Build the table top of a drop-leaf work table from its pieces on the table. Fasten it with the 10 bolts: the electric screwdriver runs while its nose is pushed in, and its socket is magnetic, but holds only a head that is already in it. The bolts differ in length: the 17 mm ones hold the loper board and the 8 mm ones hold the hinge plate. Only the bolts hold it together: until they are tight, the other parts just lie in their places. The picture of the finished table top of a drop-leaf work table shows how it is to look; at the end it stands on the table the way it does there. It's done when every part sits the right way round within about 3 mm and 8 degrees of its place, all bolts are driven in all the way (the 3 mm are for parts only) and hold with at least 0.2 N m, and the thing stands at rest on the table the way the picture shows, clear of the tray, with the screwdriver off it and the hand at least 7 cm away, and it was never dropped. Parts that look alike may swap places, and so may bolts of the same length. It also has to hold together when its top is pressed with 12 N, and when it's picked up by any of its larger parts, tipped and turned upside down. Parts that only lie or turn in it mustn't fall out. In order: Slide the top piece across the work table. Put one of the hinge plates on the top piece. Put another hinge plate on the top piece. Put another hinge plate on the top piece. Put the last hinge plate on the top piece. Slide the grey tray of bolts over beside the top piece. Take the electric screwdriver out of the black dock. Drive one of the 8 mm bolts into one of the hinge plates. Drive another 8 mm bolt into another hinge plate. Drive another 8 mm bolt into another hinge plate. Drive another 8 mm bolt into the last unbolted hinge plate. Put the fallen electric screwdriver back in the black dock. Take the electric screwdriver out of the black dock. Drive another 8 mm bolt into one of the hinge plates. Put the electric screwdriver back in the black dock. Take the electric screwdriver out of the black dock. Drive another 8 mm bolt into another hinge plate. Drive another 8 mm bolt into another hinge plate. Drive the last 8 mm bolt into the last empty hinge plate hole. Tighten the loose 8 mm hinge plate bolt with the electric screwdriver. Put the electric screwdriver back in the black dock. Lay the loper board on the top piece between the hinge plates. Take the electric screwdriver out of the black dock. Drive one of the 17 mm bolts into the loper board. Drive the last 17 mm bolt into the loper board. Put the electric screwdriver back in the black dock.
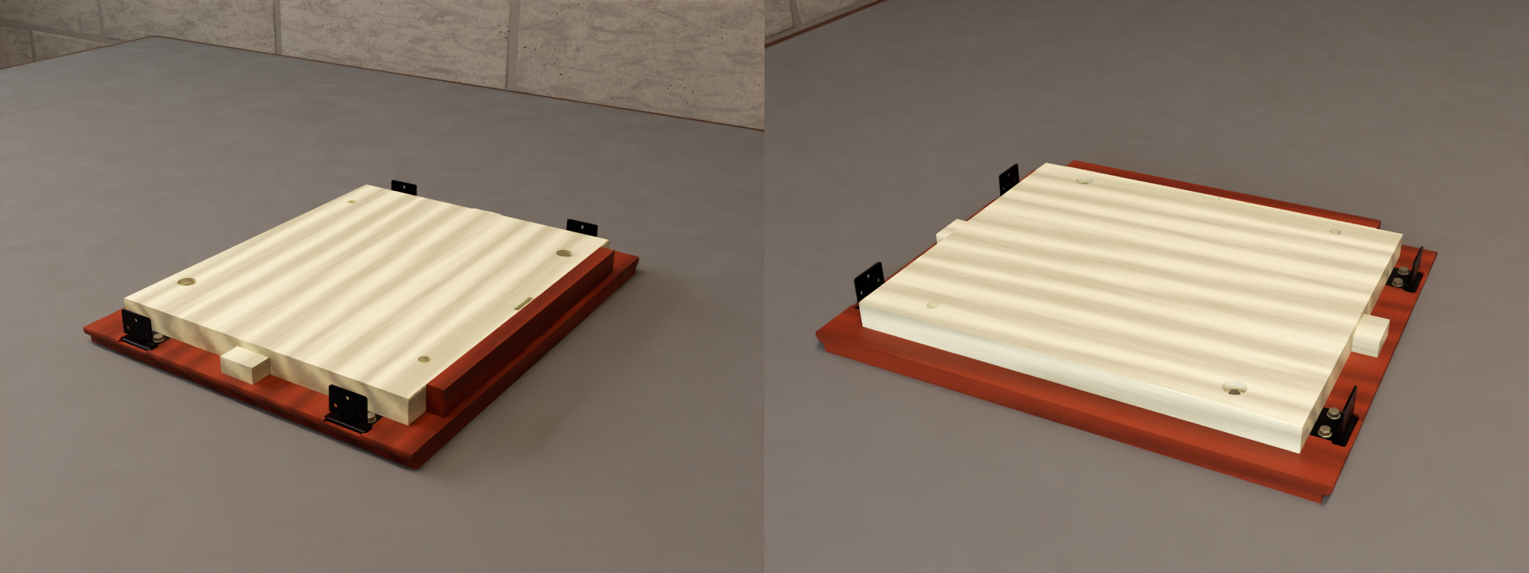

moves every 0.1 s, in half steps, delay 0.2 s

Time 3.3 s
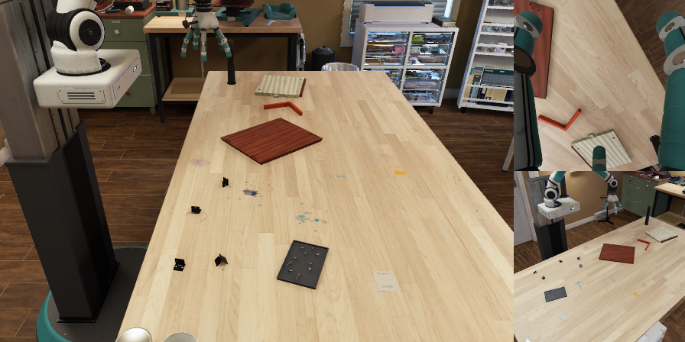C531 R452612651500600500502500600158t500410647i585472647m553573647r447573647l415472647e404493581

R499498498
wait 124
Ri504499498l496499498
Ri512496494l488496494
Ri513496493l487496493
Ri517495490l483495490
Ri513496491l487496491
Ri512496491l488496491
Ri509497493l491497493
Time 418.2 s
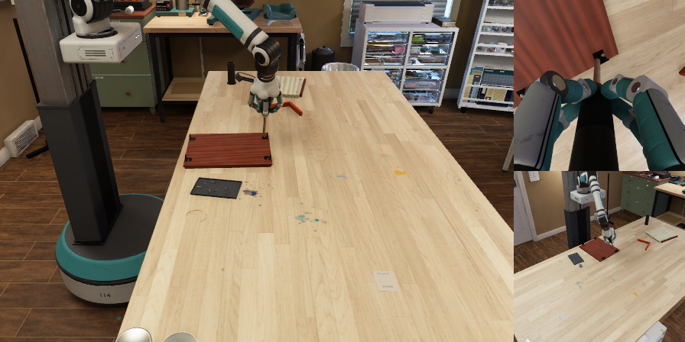C531 R506647597499591540596489526025t500481646i515495646m510515646r486520646l476493646e428537610

R466488418484530512500r518467474
R466490418485532510500
R464492420485532510500i472507481
R464492420484532509500
R466492421482532507500
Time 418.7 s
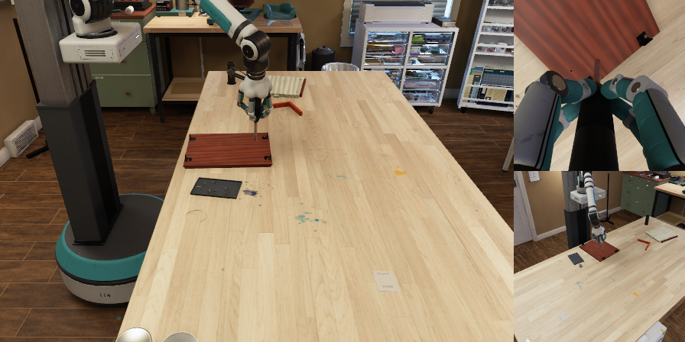C531 R497643574499596529600501500025t500481646i515495646m510515646r486520646l476493646e423532603

R466492421484532506500
R467492420484534506500
R467492420484534506500i473508481
R466494421486532505500
R464496422486532502500
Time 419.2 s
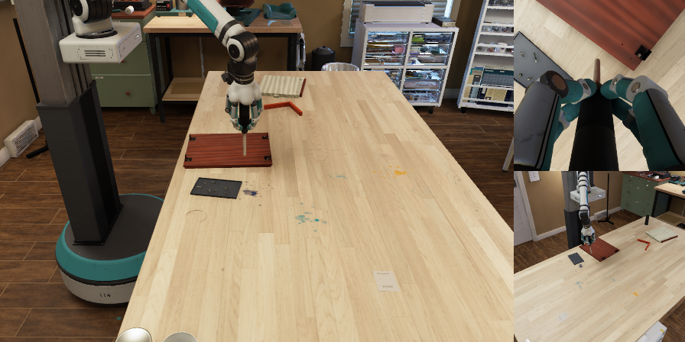C531 R489642552500599515595505468025t500481646i515495646m510515646r486520646l476493646e418530597

R466496421484534500500i473507481
R466496421483534502500r519467474
R468506424486530502500
R472518431489524499500
R478528450493514501500
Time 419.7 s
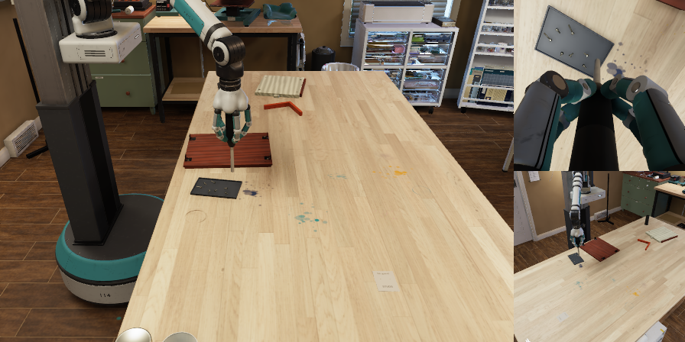C531 R480642529500600501580501440025t500481646i515495646m510515646r486520646l476493646e413532590

R488530474
R495524491
R497514500499500498500
R497504503
R497500503
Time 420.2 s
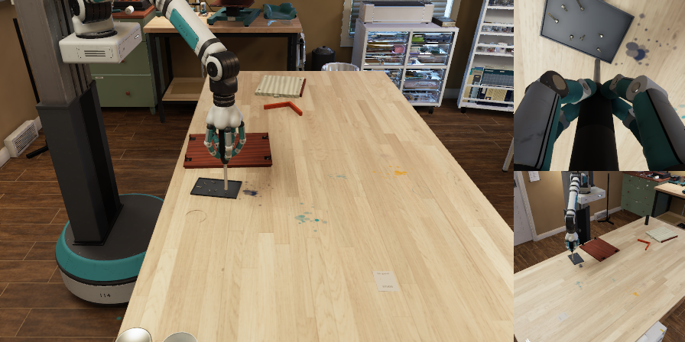C531 R476650519499600498575499433025t500481646i515495646m510515646r486520646l476493646e412540585

hold
hold
hold
hold
Ri473507482
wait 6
Rm477471470
hold
hold
hold
hold
hold
Rt501530477
hold
Ri474508482
hold
R497498508
R496506520i474507482
R496512522
R496512514
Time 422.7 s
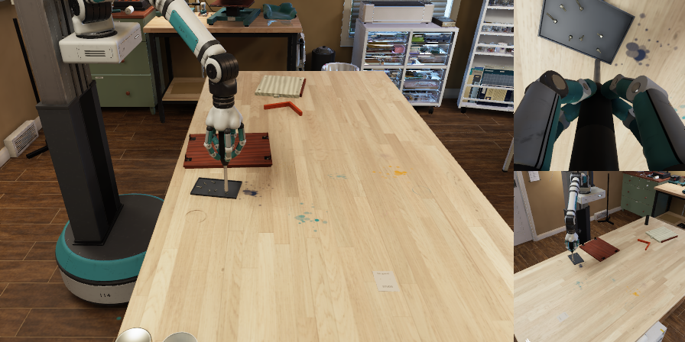C531 R476651520500600497575498433025t500481646i515496646m510515646r486520646l476493646e412540585

R497508508
R498506504
R497502503
R497500503
hold
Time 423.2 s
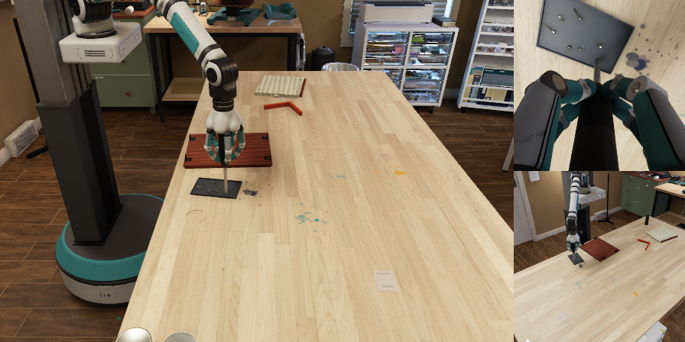C531 R475655523500600497575498433025t500481646i515495646m510515646r486520646l476493646e413539586

R498498501
R500498506500490500500
R501498513500476500500i474507483
R503498519500468500500l537513472
R503498521500466500500
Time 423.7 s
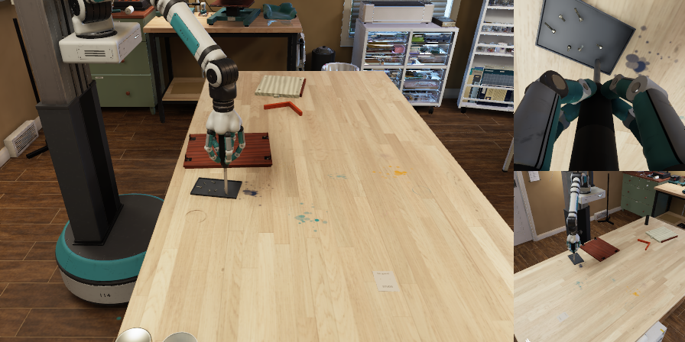C531 R476655523500600497578498438025t500481646i515495646m510515646r486520646l476493646e413540586

R503498519500466500500
R503498519500466500500
R503498519500466500500
R503498519502466499500
R503498519502466499500
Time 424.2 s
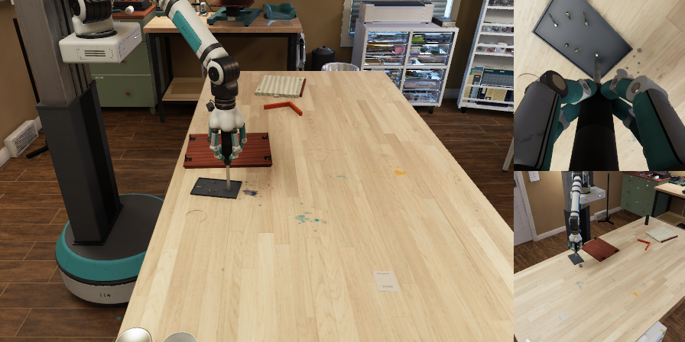C531 R477655528501600497594498465025t500481646i515495646m510515646r486520646l476493646e414537588

R503498519500466500500
R503498519500466500500
R503498519500466500500
R504498517500466500500
R504498517502466499500
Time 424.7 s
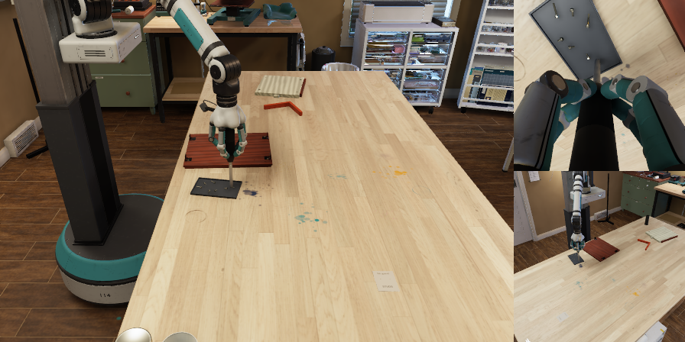C531 R478655532502600497600498494025t500481646i515495646m510515646r486520646l476493646e414535590

R502498517502468499500
R502498517500474500500
R504498517500484500500
R504498517
R504498517
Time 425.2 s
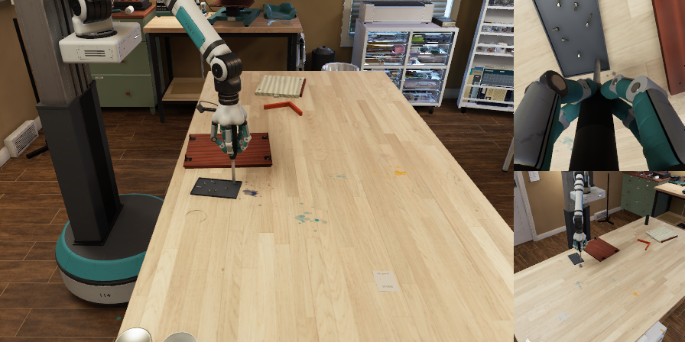C531 R480655537502600498597498525025t500481646i515495646m510515646r486520646l476493646e415533592

R505498514
R504498510500492500500
R502498506500484500500i475507483
R500498503502476499500m477471470
R499498498503470500500
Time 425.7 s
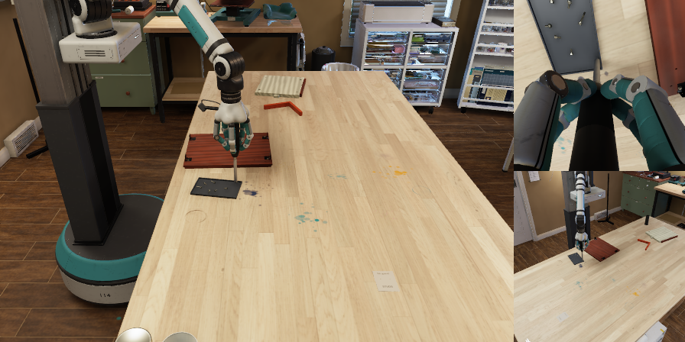C531 R481655540502600498595499530025t500481646i515495646m510515646r486520646l476492646e416532593

R497498500503476500500
R498496501
hold
R498494501
R498492501
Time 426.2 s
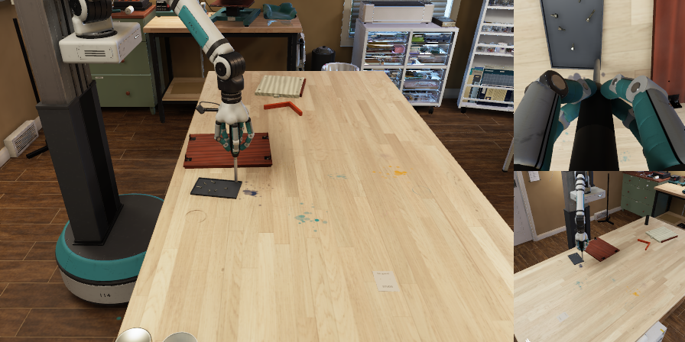C531 R481655539502600499589499546025t500481646i515495646m510515646r486520646l476492646e416533593

R498490501
R498490501
R497492503
Rr519467473
R498494501
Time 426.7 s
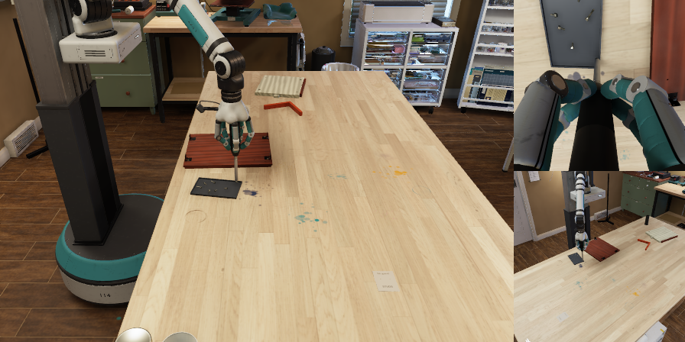C531 R481654539502600499589499546025t500481646i515495646m510515646r486520646l476493646e416532593

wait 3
Ri475507484
R497494503500502497500
R491486502500510494500l537513471
R483478499501520489500
R472480498506536479500
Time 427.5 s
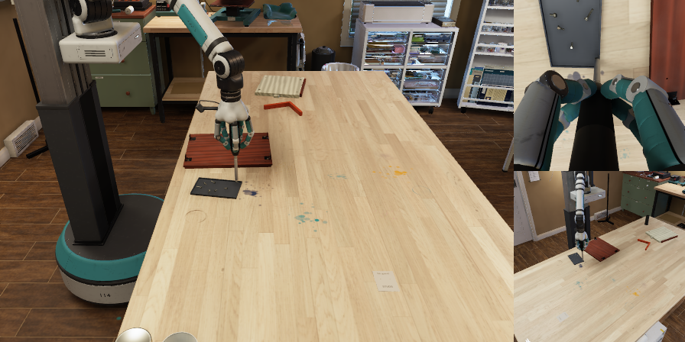C531 R481654540503600500589497545025t500481646i515495646m510515646r486520646l476493646e415532593

R462490496510550475500
R455498494515556471500
R455502494516558470500
R455504494520558472500
R458508494525556470500
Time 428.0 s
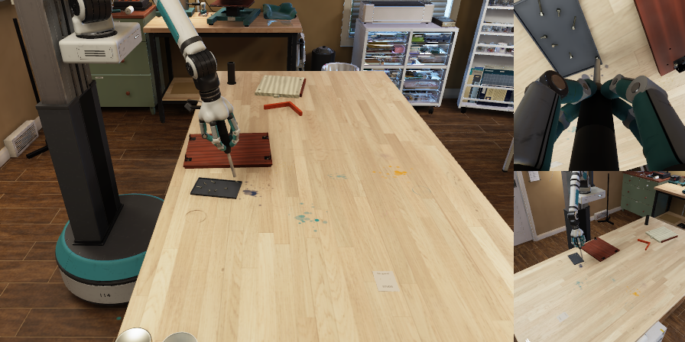C531 R473652538525597502597475505025t500481646i515495646m510515646r486520646l476493646e407522591

R457512493528554471500
R457512493532554472500
R458514494534552473500
R462518496537550473500
R464520495540548473500
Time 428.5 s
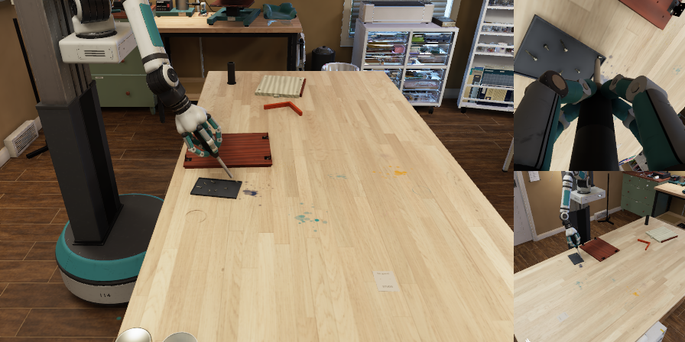C531 R463655536551586506575459448025t500481646i515495646m510515646r486520646l476493646e396520584

R464520495542546472500
R464522495543544473500
R465526496546540473500
R466530498550536472500
R468534496550534472500
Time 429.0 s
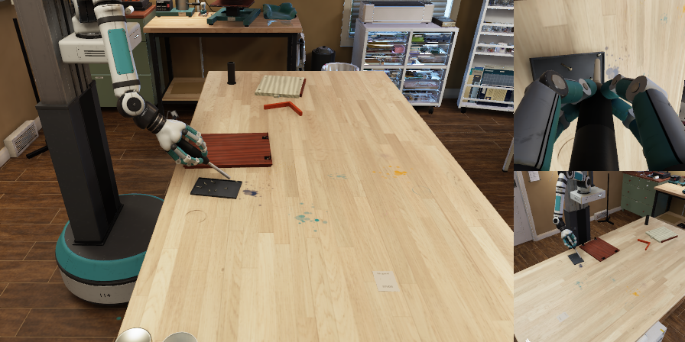C531 R454661535574567508534474410025t500481646i515495646m510515646r486520646l476493646e388528574

R471536494547528472500
R473538497540520473500
R480534499526512478500
R487526501512506484500
R494514502505502490500
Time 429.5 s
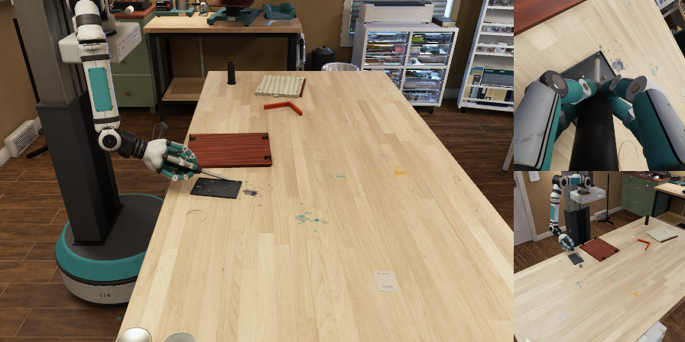C531 R447671533590542511507511401025t500482646i515496646m510515646r486520646l476493646e379548563

hold
hold
hold
hold
hold
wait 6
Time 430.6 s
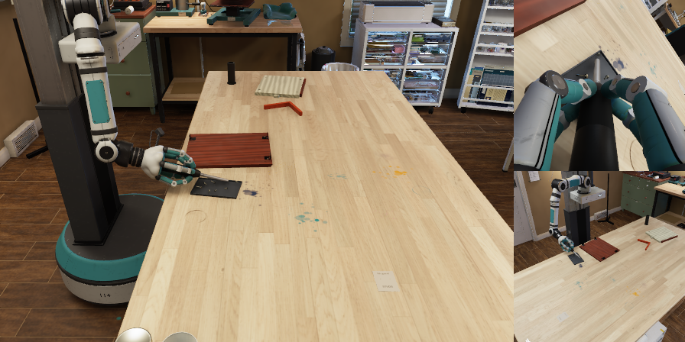C531 R446673533593536511506514401025t500482646i515496646m510515646r486520646l476493646e378556561

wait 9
R501498502
R508502503
R514504507
R512506508
R509502508
R511498509
R512498508
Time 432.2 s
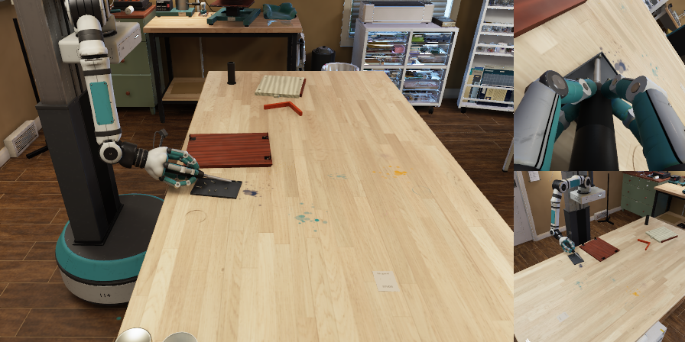C531 R448675534593536511506514401025t500482646i515496646m510515646r486520646l476493646e379557561

R510498505l537513471
R508498503500498503500
R508498503
R508498503
R507498502
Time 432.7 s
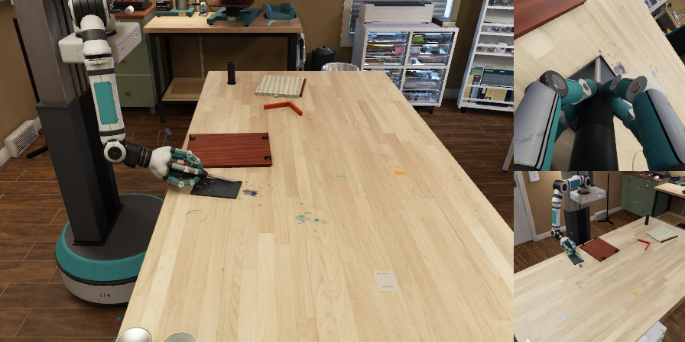C531 R452675535593536510506514401025t500482645i515496646m510515646r486520646l476493646e381557562

R507498502
R507498502
R507498502
R505498503
R504498502515504502500
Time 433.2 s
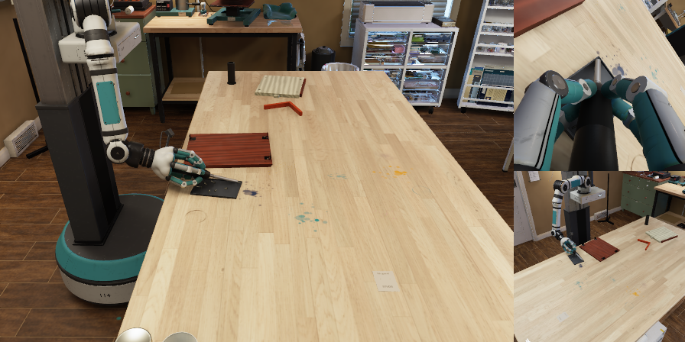C531 R453675534593536511506514401025t500482645i515496646m510515646r486520646l476493646e383557562

R503498500539512506500
R503498500555518508500
R503498500559520510500
R503500500559520510500
R503500500560520508500
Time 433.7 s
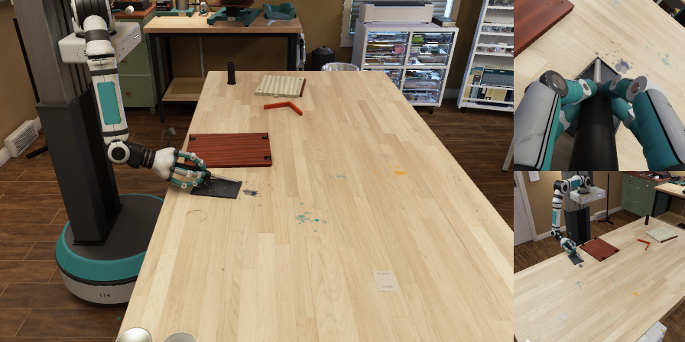C531 R454675534593536511495542410025t500482645i515496646m510515646r486520646l476493646e383558562

R503500500560520508500l538513470
R503500503559520510500
R503500503559520510500l537513471
R503502503560520508500t500529478m476471470
R503502503560520508500l538513470
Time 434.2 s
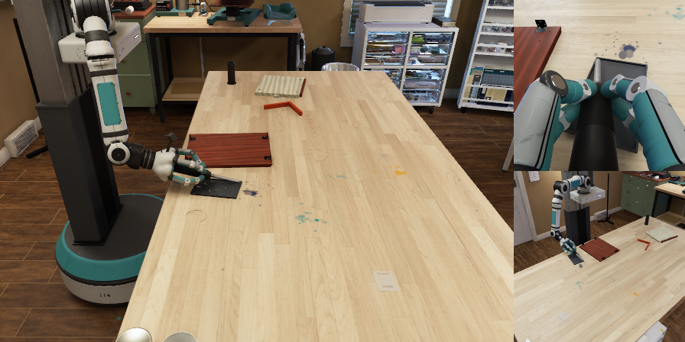C531 R454675533592536513475582448025t500482645i515496646m510515646r486521646l476493646e383559562

R503502503560520508500
R503500503560520508500
R503500503560520508500
R504500505560520508500
R502500506560520508500
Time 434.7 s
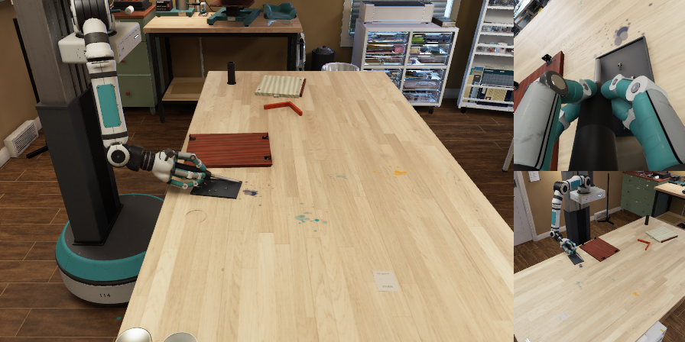C531 R454676532592535514464593504025t500482645i515496646m510515646r486521646l476493646e383560562

R502500506560518508500
R504502505560518508500
R504502505560520508500
R502500506560520508500l538512470
R502500506559520507500
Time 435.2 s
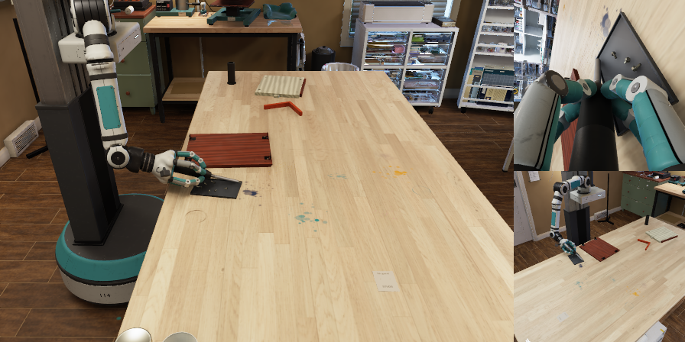C531 R454677532593535515464572559025t500482645i515496646m511515646r487520646l476493646e382561562

R504502507559520507500
R504500505545514506500
R504498505521506503500
hold
hold
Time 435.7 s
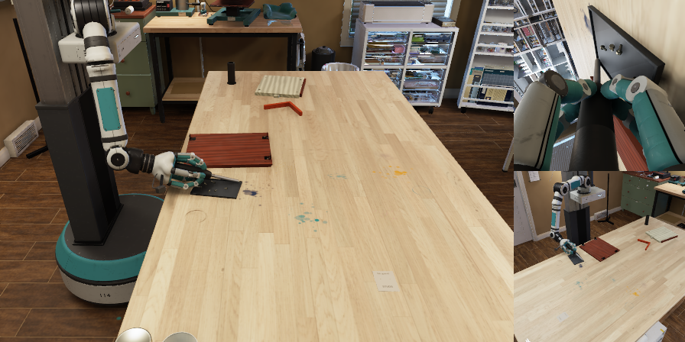C531 R454677533593534515473534590025t500482645i515496646m510515646r486520646l476493646e382562562

hold
hold
hold
R500492500r519466472
R496484498
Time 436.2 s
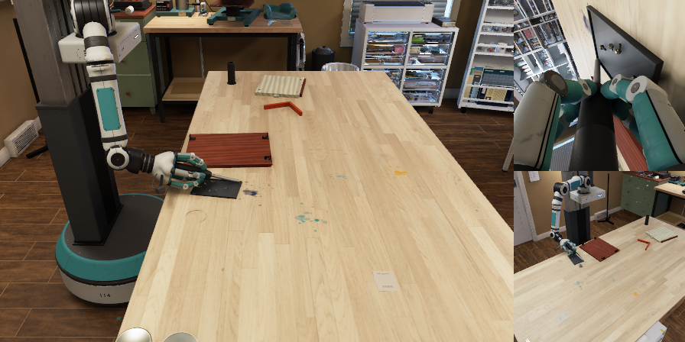C531 R454677533593534514474534590025t500482645i515496646m510515646r486520646l476493646e382562562

R496476498491494505500
R497470497478490511500r518466473
R502462499465486517500
R507456502456480523500
R511454504451474526500i476507484
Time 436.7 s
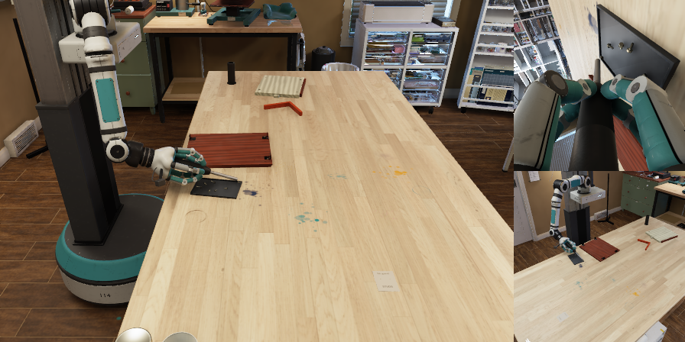C531 R453672532590541515467542585025t500482645i515496646m510515646r486520646l476493646e382556562

R515456502451470526500t500529479
R520458504453466528500
R522458507454466529500
R525460507456462528500
R525464507460460527500
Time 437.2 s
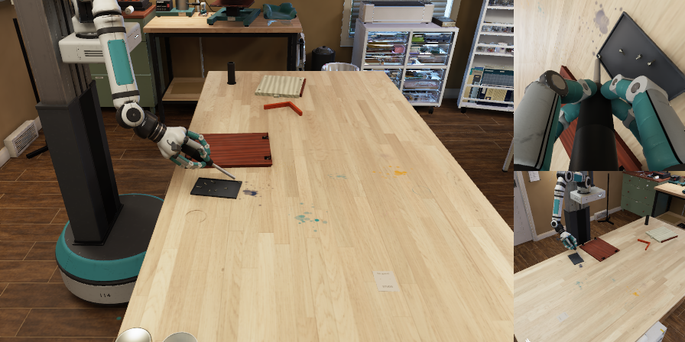C531 R457663532575565513439560552025t500482645i515496646m510515646r486520646l476493646e388535570

R528466505464458529500
R529468506465456530500
R533470508468454530500l538513470
R535472509471452531500
R535476509474452531500
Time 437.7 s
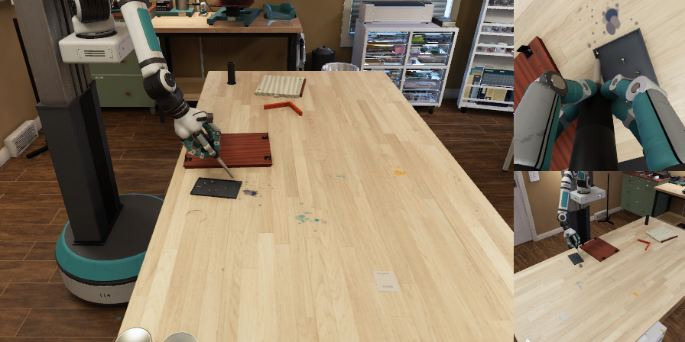C531 R464655534547588509412548496025t500482645i515496646m510515646r486520646l476493646e396523582

R535480509477450531500
R535484509481448533500
R535486509484450533500
R532488509488454529500
R526492509493460525500
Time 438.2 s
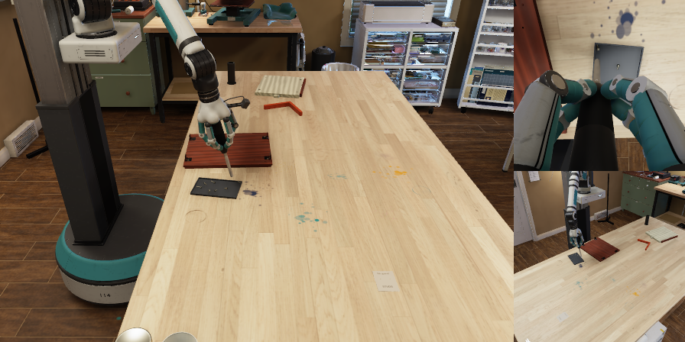C531 R473650536520598504415519451025t500482645i515496646m510515646r486520646l476493646e406523589

R519494507496470520500
R512494505496480514500
R504496505498490507500
R500496503
hold
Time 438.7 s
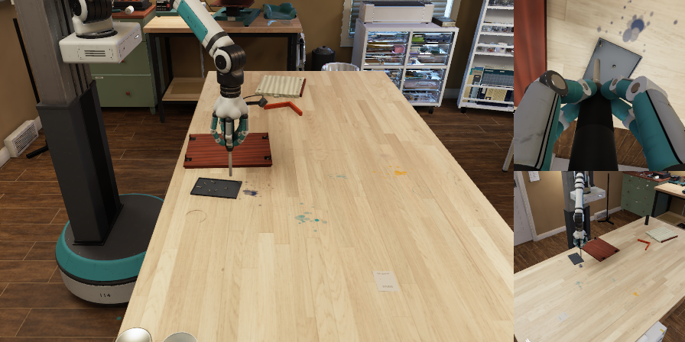C531 R479649537498600500434499425025t500482645i515496646m510515646r486520646l476493646e415531593

hold
hold
hold
hold
hold
Rr519466472
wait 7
R497494503500498500500
hold
R498496501
Rl538514470
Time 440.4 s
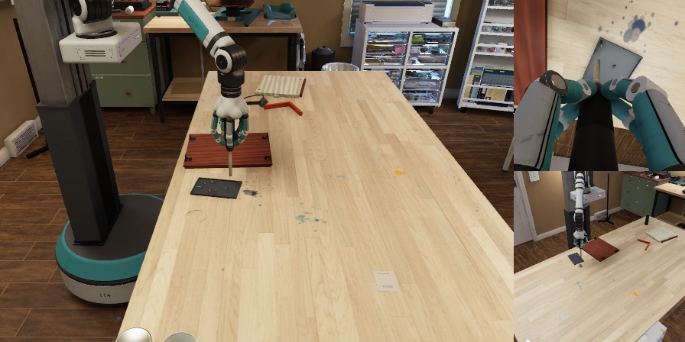C531 R479649537497600500436498423025t500482645i515496646m510515646r486520646l476493646e415532593

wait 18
Rl538513469
hold
hold
hold
hold
R493490501499498496500
R484482500501494489500
R472480498503488479500
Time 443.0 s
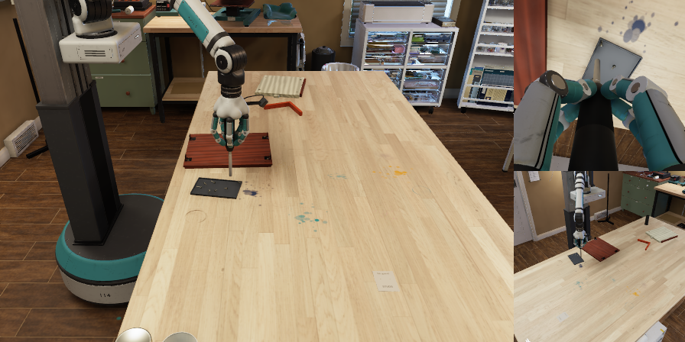C531 R479649537497600500436498423025t500482645i515496646m510515646r486520646l476493646e415532593

R458490494504482468500
R452500494502478463500
R454506495501480465500i476506485
R460508497498482467500
R463510498498482470500
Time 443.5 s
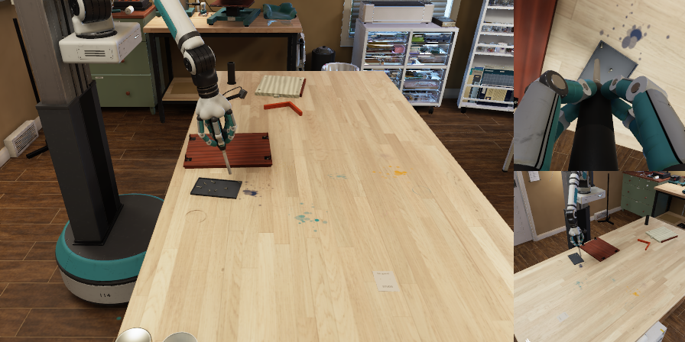C531 R472648536519598503448513416025t500482645i515496646m510515646r486520646l476493646e405521591

R466512498498484473500
R468514496496486474500
R469516498495486473500m477471471
R469516498495484470500
R468520496494484468500
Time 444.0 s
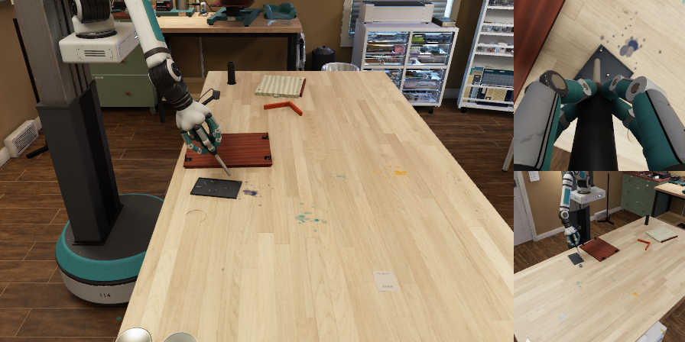C531 R463652534547588506468523408025t500482645i515496646m510515646r486520646l476493646e396518585

R465526496491484465500
R462534496489482460500
R459542496485482452500
R459550496485484449500
R462558496485486449500m477472471
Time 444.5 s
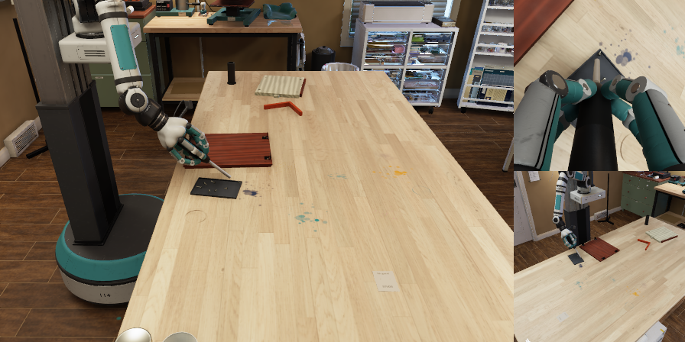C531 R455660533573568509491523403024t500482645i515496646m510515646r486520646l476493646e388527575

R472554498487490455500
R480542501494496468500
R489524502498498483500
R496508501
hold
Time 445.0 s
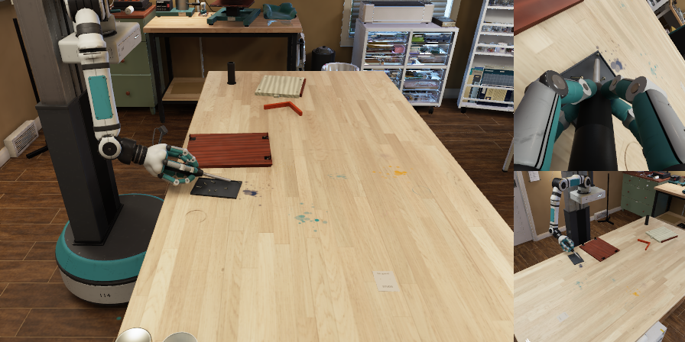C531 R448673532592537511507514401024t500482645i515496646m510515646r486520646l476493646e379553562

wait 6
Rt500528480
hold
hold
hold
hold
Ri477505485
hold
hold
Rm477472472
hold
hold
hold
R498498504
R497500508
R496504511499502498500r518466471
R501506510
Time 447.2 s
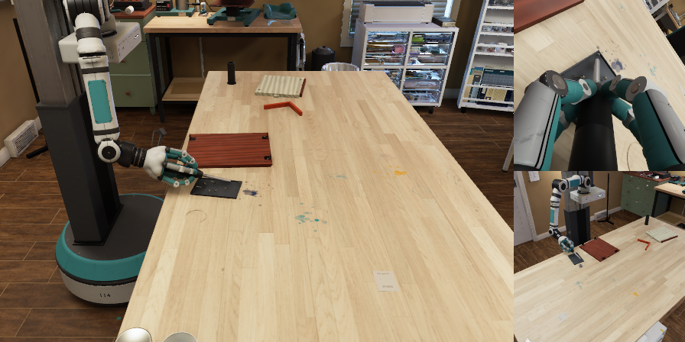C531 R448673532592536512507514401024t500482645i515496646m510515646r486520646l476493646e379556561

R508504509500500500500
R511500509
R511498509
R511498506m478472472
R511498504
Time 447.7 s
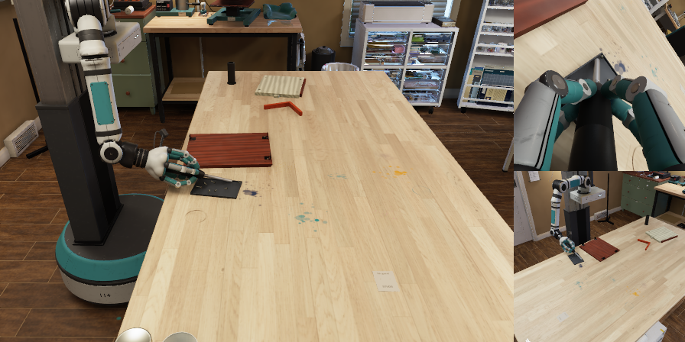C531 R449675534593536511507514401024t500482645i515496646m510515646r486520646l476493646e380557561

R507498502
R507496502
R507496502
R508498501
R508498501
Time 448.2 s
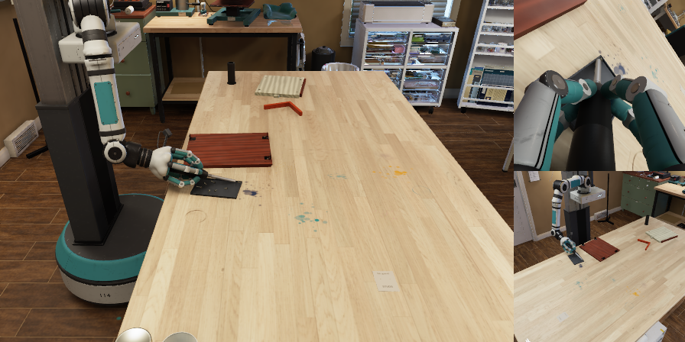C531 R452675535593536511506514401024t500482645i515496646m510515646r486520646l476493646e382557562

R507496502
R506496500
R506496500503500500500
R503498500522506504500m478473473
R503498500545516506500i477505486l539514468
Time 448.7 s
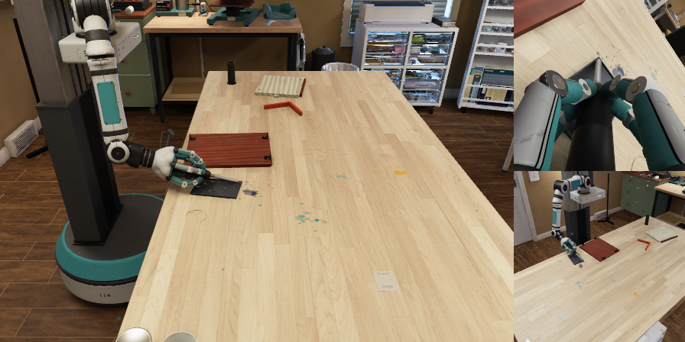C531 R454675534593536511506513401024t500482645i515496646m510515645r486520646l476493646e383558562

R503498500558520508500
R503498500560520508500t499528480
R503498500560520508500t499528480
R502500499558522508500t499528480
R502500499558522508500t499528480l539513468
